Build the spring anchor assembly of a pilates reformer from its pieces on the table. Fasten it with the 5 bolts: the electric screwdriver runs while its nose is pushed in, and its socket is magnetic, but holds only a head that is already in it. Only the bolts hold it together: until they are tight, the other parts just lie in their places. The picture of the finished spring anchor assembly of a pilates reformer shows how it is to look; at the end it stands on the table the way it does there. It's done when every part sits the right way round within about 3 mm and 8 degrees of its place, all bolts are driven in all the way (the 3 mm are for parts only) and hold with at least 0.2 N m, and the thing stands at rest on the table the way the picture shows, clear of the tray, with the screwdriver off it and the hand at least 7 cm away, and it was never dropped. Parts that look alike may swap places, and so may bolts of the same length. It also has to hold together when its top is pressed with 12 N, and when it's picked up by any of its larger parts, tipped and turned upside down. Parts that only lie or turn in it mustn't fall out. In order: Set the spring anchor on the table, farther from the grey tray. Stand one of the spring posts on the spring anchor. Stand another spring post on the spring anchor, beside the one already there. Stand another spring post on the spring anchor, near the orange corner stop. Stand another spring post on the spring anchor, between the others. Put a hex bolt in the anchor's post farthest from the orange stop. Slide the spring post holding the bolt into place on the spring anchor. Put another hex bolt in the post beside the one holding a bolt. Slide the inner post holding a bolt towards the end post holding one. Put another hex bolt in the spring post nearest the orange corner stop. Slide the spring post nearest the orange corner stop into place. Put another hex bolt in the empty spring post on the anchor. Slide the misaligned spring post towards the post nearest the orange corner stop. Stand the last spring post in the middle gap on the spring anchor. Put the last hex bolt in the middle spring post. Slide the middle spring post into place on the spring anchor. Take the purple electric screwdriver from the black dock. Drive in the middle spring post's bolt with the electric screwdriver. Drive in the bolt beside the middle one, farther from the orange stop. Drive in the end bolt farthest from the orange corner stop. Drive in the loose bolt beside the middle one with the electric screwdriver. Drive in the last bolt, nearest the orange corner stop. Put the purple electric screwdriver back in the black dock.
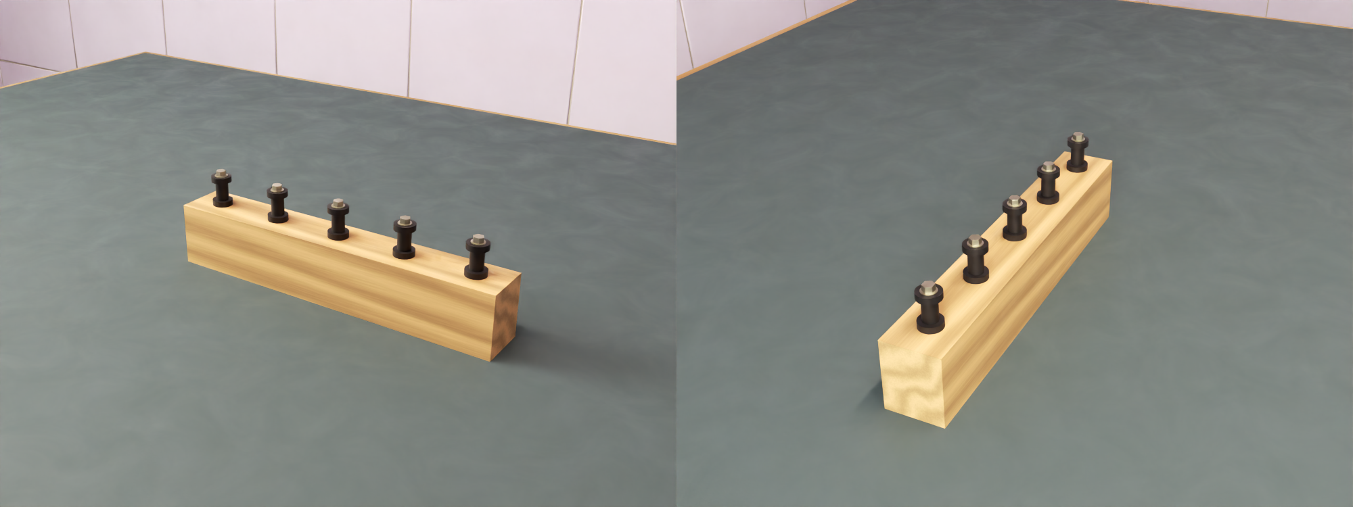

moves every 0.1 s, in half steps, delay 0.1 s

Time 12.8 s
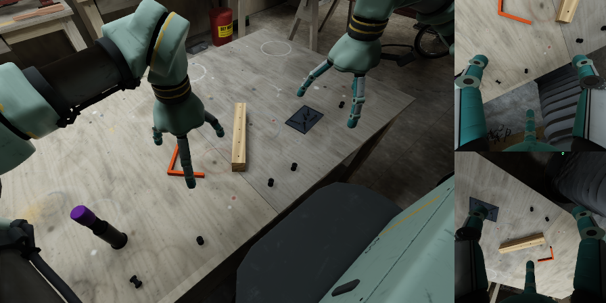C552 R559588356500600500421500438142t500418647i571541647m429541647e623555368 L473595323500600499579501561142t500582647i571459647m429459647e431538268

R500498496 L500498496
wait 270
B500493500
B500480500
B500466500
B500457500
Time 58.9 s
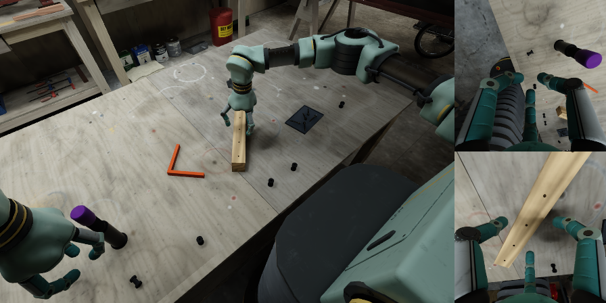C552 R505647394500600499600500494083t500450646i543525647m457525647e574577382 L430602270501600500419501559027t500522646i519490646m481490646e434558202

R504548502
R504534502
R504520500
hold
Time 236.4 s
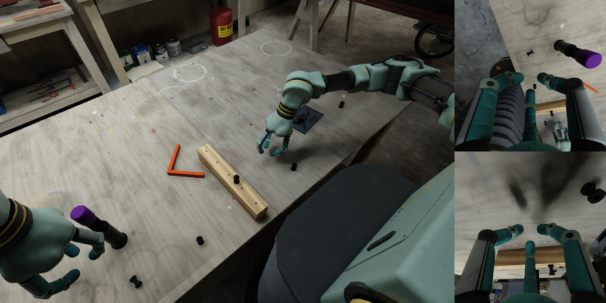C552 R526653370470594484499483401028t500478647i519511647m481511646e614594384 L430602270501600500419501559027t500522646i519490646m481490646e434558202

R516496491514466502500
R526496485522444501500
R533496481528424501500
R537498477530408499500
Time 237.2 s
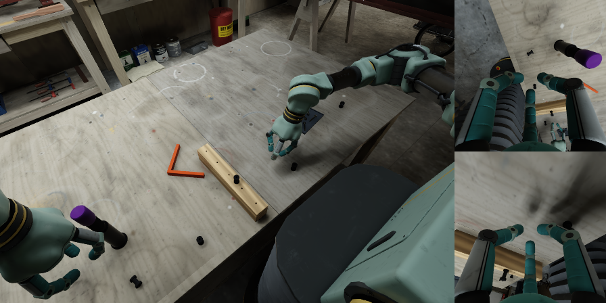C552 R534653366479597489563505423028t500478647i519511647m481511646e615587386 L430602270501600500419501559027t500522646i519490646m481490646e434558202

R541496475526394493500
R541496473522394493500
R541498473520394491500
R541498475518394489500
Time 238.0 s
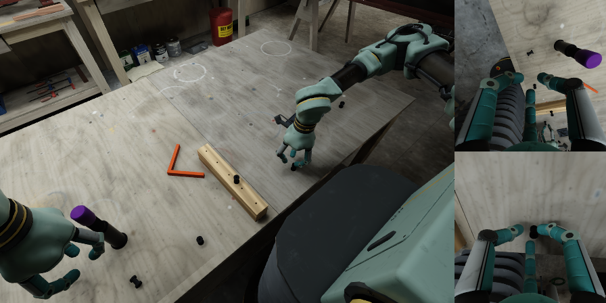C552 R547653358497600498596503529027t500479647i519511647m481511646e609575388 L430602270501600500419501559027t500522646i519490646m481490646e434558202

R518532491504458494500
R510540494
R506538496502490498500
R504530498500496500500
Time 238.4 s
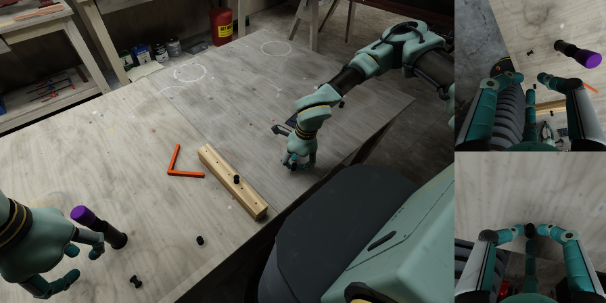C552 R549658357500600499589500545026t500479647i518511647m482511646e607574388 L430602270501600500419501559027t500522646i519490646m481490646e434558202

hold
hold
hold
hold
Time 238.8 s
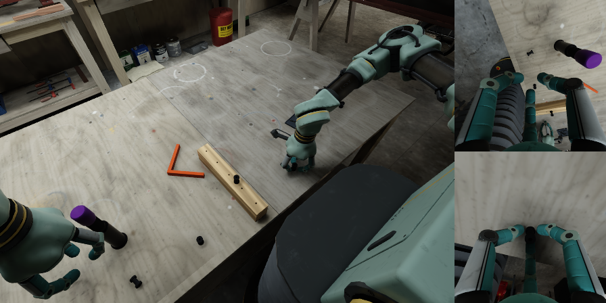C552 R549661357500600499589500547026t500479647i518511647m482511646e607577388 L430602270501600500419501559027t500522646i519490646m481490646e434558202

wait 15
Rt500505500i495497500m504497500
hold
Rt500505500i495497500
Rt500505500i495497500m504497500
Rt500505500i495497500m504498500
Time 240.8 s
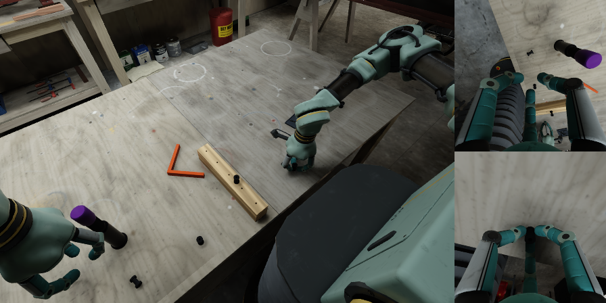C552 R549661357500600499589500546017t500484647i514508647m485508646e607577388 L430602270501600500419501559027t500522646i519490646m481490646e434558202

Rt500505500i495497500m504498500
Rt500505500i495497499m505498500
Rt500502499i497498498m502499499
Rt500505497i493496495m506496496
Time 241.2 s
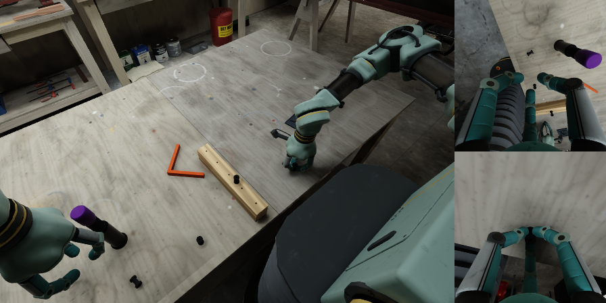C552 R549661357500600499589500546009t500489648i510506648m488507647e607577388 L430602270501600500419501559027t500522646i519490646m481490646e434558202

Ri493495495m506496495
Rm506496496
Ri495496497
hold
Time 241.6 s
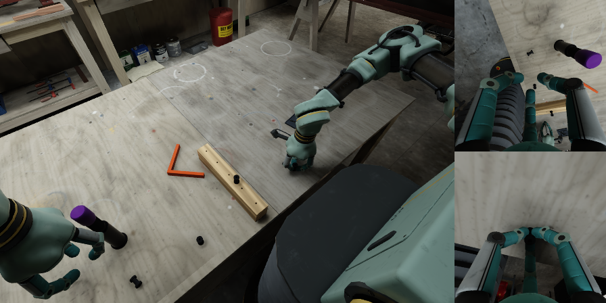C552 R549661357500600499589500546007t500489647i509506646m489506646e607577388 L430602270501600500419501559027t500522646i519490646m481490646e434558202

hold
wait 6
Rt500505497
hold
hold
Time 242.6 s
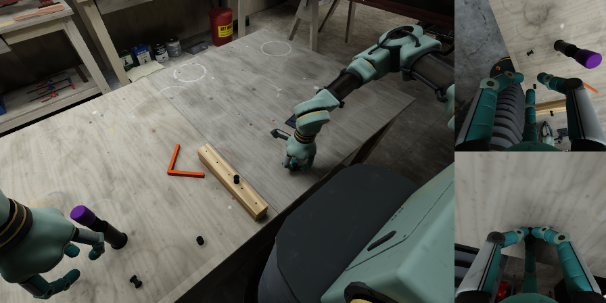C552 R549661357500600499589500546007t500489646i509506646m489506646e607577388 L430602270501600500419501559027t500522646i519490646m481490646e434558202

Rm505496498
hold
hold
hold
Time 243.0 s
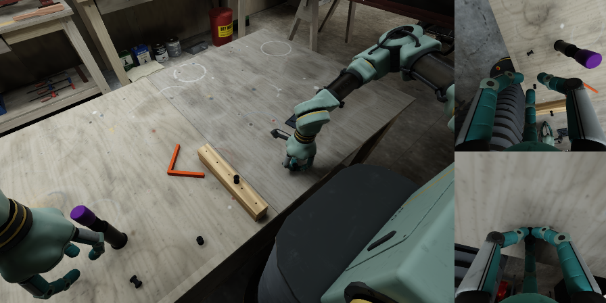C552 R549661357500600499589500546007t500489646i509506646m489506646e607577388 L430602270501600500419501559027t500522646i519490646m481490646e434558202

Ri496496498
hold
hold
hold
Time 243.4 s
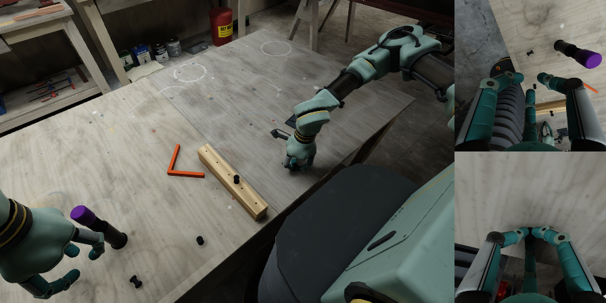C552 R549661357500600499589500546007t500489646i509506647m489506646e607577388 L430602270501600500419501559027t500522646i519490646m481490646e434558202

R502494500500500502500
R502492500494500510500
R504490500489500522500
R506492500481500535500
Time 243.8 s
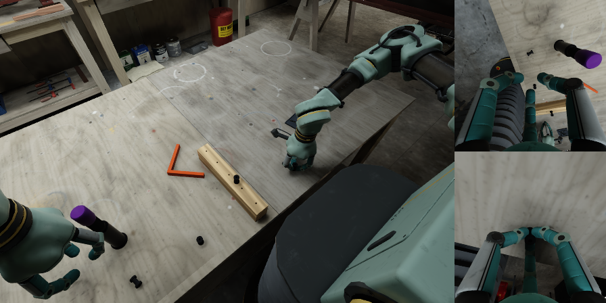C552 R549661357498600498589503546007t500489646i509506647m489506646e608577388 L430602270501600500419501559027t500522646i519490646m481490646e434558202

R510496502474500549500
R510498502470500557500
R510500504468500563500
R510500502466500565500m506496497
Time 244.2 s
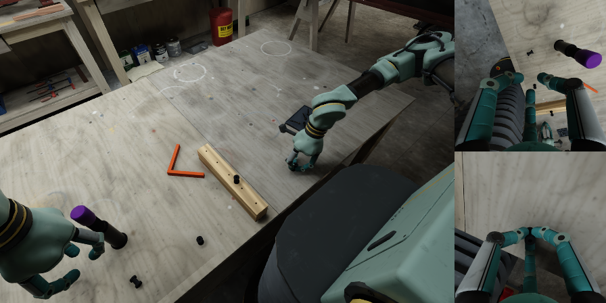C552 R549660356471594483583534544007t500489646i509505647m489506646e630582384 L430602270501600500419501559027t500522646i519490646m481490646e434558202

R510502502466500565500
R508502504466502565500
R506504506468502561500m505496497e578540453
R504504508474504555500
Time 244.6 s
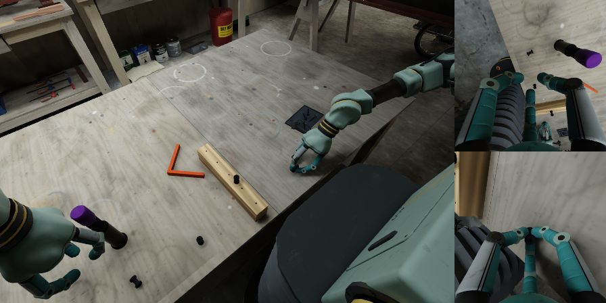C552 R549660356443575467566566535007t500489646i509505647m489506646e647586377 L430602270501600500419501559027t500522646i519490646m481490646e434558202

R504506508480504545500e547554458
R502506506487504532500
R502504502493502520500
R502502500t500505498
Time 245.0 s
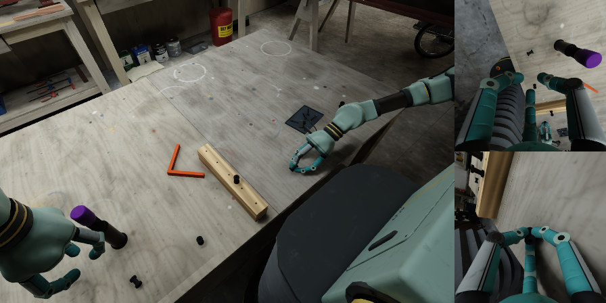C552 R549661357429559462552581527007t500489646i509505647m489506646e653593371 L430602270501600500419501559027t500522646i519490646m481490646e434558202

hold
R500500498
hold
hold
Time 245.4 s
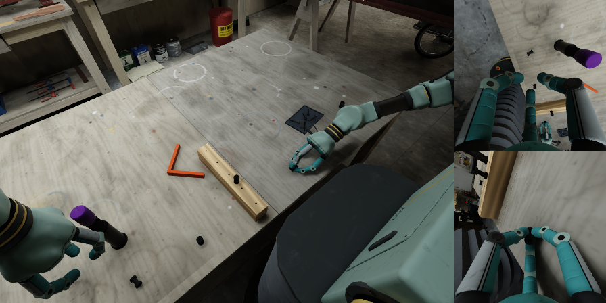C552 R549661357427557462551582527007t500489646i509505647m489506646e653594371 L430602270501600500419501559027t500522646i519490646m481490646e434558202

hold
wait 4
Rm505495497
hold
hold
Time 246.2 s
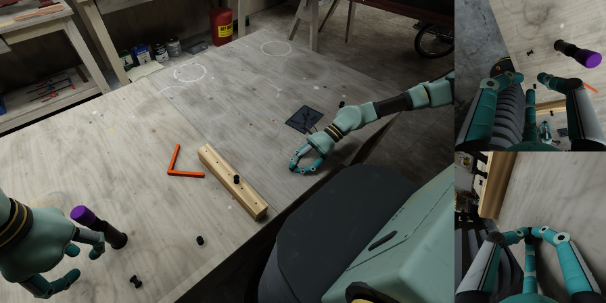C552 R549662357427557462551582527007t500488646i509505647m489506646e653594371 L430602270501600500419501559027t500522646i519490646m481490646e434558202

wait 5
Ri496497498
Rm505496497
Rt500502499i498499499m502498499
Rt500499500i501500500m499500500
Rt500498500i502501500m499501500
Rt500497500i503501500m498501500
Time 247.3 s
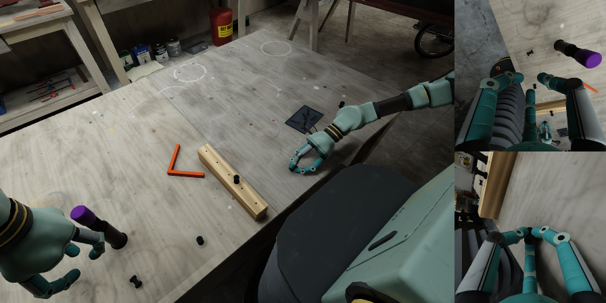C552 R549661357427557462551582527008t500488647i510506647m489506647e653594371 L430602270501600500419501559027t500522646i519490646m481490646e434558202

Rt500496500i504502500m497502500
Rt500495500i506503500m495503500
Rm497502500
Ri503502500
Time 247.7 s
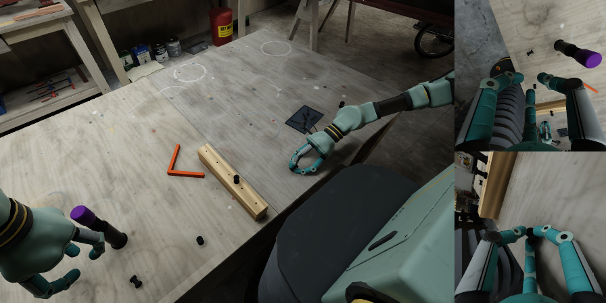C552 R549661357427557462551582527018t500482647i514508647m485508646e653594371 L430602270501600500419501559027t500522646i519490646m481490646e434558202

Rm499502500
Ri501502500m498502500
hold
Rm499502501
Ri502502501
Rm499502501
Rm499502501
hold
Ri502502501
hold
Ri502503501
Rm498503501
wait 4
Rm498503502
hold
Ri502503502
hold
hold
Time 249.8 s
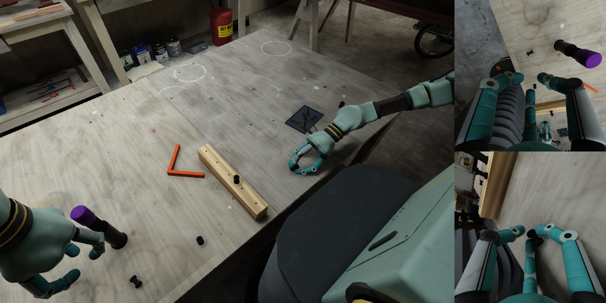C552 R549661357427557462551582527022t500481647i516509647m484509647e653594371 L430602270501600500419501559027t500522646i519490646m481490646e434558202

R502500498
Ri502503501m498503501
hold
hold
Rm498504500
hold
hold
hold
Ri502503500m498503501
hold
hold
hold
Ri501502501
hold
hold
Rm499503501
hold
Ri500502501
hold
hold
hold
hold
Rm499502502
hold
hold
hold
Ri500502500
Rm499503500
hold
hold
hold
Ri500502500
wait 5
Rm500503500
Ri499502501
hold
hold
hold
Rm500503501
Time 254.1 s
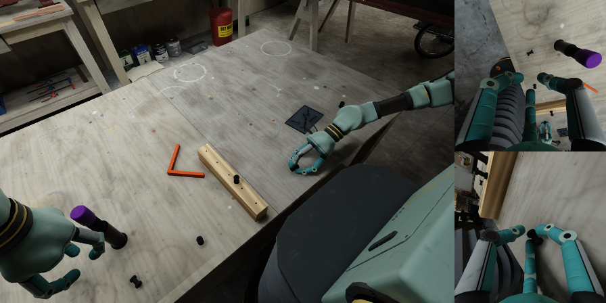C552 R549661357427557462551582527022t500481647i516510647m484509647e654594371 L430602270501600500419501559027t500522646i519490646m481490646e434558202

hold
Ri500502500
hold
hold
hold
hold
hold
hold
hold
Ri500502500
hold
hold
hold
hold
hold
hold
hold
hold
hold
hold
hold
hold
hold
hold
Rm499503501
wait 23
Ri501502501
hold
Rt500499500m498504501
R500500498502500496500t500497500i504504501m496505501
R500498498506500488500m495506501
R498496496511498476500i505504501
R498492494519498463500i505504501m495506501
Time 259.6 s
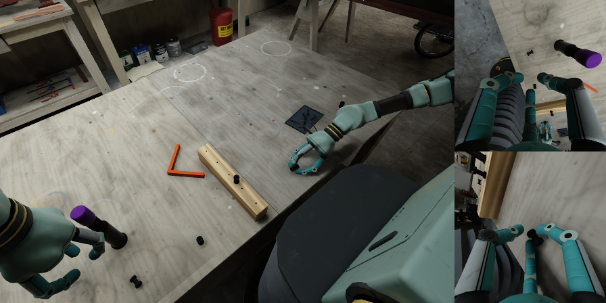C552 R549661357430561463554579529026t500478647i518510647m482511646e652592372 L430602270501600500419501559027t500522646i519490646m481490646e434558202

R496492492526498453500m495505501e441450544
R492490494532498443500i503504500
R490488496538500435500
R488488498542500431500i500503500
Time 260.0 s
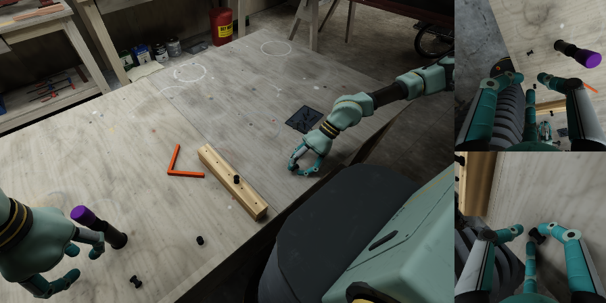C552 R549661355447579469569561538031t500478647i521512647m479513646e646587377 L430602270500600499419501559027t500522646i519490646m481490646e434557202

R488488500544500428500t500502500i497499500m502499501
R488490500544500430500t500503499i496497499m503497499
R490494500540500437500t500505498i494495497m507494497
R496502498530500451500t500505498i494496497m507495496e353470519
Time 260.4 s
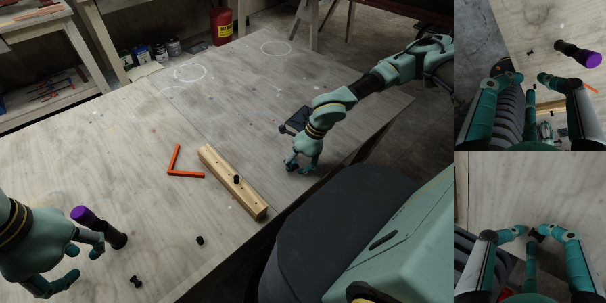C552 R548661356480597488585523547028t500480646i519512646m480513647e626582385 L430602270501600499419501559027t500522646i519490646m481490646e434557202

R498508498521500465500t500504499i496497498m505496498
R502512498511500480500
R502512498i499499500
Rt500495502i503502503m497502503
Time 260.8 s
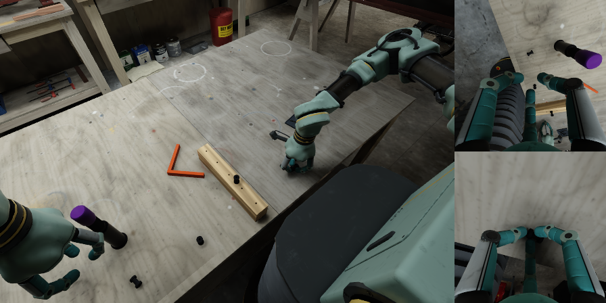C552 R547662356499600499587501548016t500485645i514508644m486508644e607578388 L430602270501600500419501559027t500522646i519490646m481490646e434558202

Ri503502503
hold
Ri502501501
R504502498t500498501m498501501
Rt500498501m497501501
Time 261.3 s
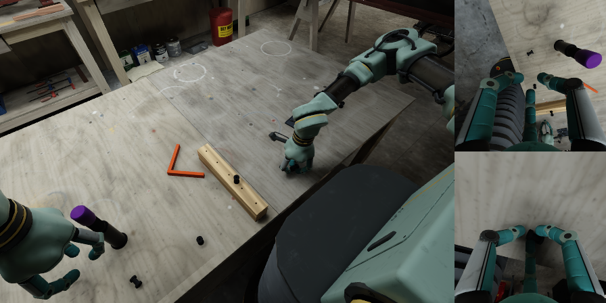C552 R547663356500600499588500548021t500481646i516510646m484509646e605579388 L430602270501600500419501559027t500522646i519490646m481490646e434558202

Rt500497501i502501501
Ri503501501
hold
Rt500497501m496502501
hold
Rt500497501
Ri503501501
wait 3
Ri503502502m498501502
hold
Rt500500501i500500501m500500501
Rt500505500i496498500m504498500
Rm505497500
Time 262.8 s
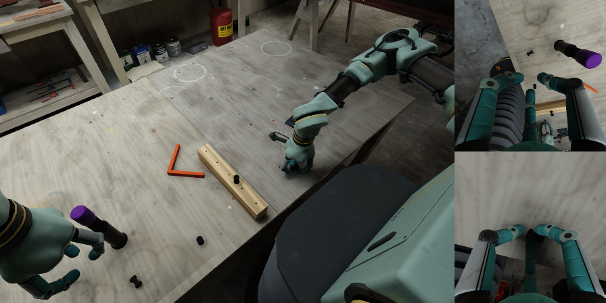C552 R548662355500600499587500548024t500479647i517510647m483510647e605579388 L430602270501600500419501559027t500522646i519490646m481490646e434558202

Rt500506500i495497500
Rt500506500i495497500m505497500
Rt500505500i495497500m505497500
Rt500506500i497498500m501499500
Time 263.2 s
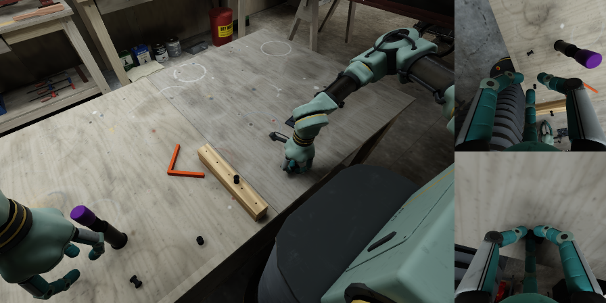C552 R548662355500600499587500548013t500486647i513507647m487508647e605579388 L430602270501600500419501559027t500522646i519490646m481490646e434558202

Rt500506499i499500499m501500499
Rt500502499i496498498m504498498
Rt500504497i492496496m509495496
hold
